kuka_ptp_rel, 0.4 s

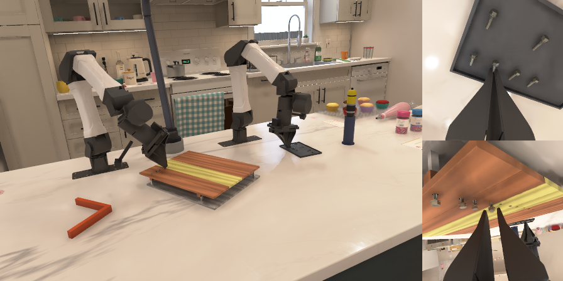R joints 26 -13 137 28 54 -46, 279 -111 57, 9 69 -72, -99 14 2, 11. L joints -23 -5 133 54 82 -105, 265 408 16, 2 -14 -99, 99 14 0, 2. Camera 1169 -317 412, -88 38 -30, 41 91 -7

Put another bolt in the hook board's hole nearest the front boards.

R: PTP_REL {A1 0.02, A2 0.02, A3 -0.45, A4 0.65, A5 0.02, A6 0.02}
L: PTP_REL {A1 0.01, A2 -0.14, A3 -0.04, A4 0.27, A5 0.01, A6 -0.01}
L: GRIP(0.2)
